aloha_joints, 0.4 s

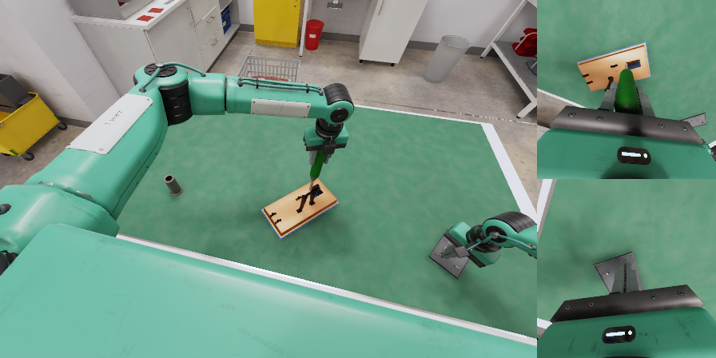R joints 78 72 -119 100 -101 49 -105, 457 -480 61, 1 4 -100, 68 73 4, 2. L joints 83 12 -96 85 83 -82 94, 595 -33 234, 2 0 -100, 34 -94 0, 33. Torso joints 746. Base. Camera 126 14 766, 56 14 -82, 23 -97 0
[1.450, 0.209, -1.671, 1.476, 1.441, -1.430, 1.633, 0.30, 1.364, 1.265, -2.084, 1.748, -1.769, 0.860, -1.834, 0.02, 0.746, 0.000, 0.000, 0.000]

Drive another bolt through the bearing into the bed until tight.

[1.492, 0.218, -1.646, 1.496, 1.484, -1.465, 1.631, 0.21, 1.380, 1.198, -2.084, 1.887, -1.778, 0.805, -1.439, 0.00, 0.746, 0.000, 0.000, 0.000]
